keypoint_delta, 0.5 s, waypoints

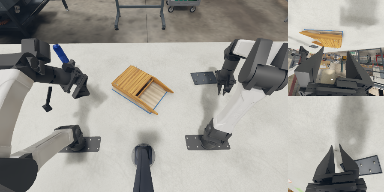R 419 585 399, 13 98 -14, -96 16 22, 20. L -263 452 332, 47 75 46, -67 -3 74, 70. Camera 1392, 0 84 55, 100 0 0

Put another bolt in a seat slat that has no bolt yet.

R501511522514498514518495467 L500500500500499501500500500
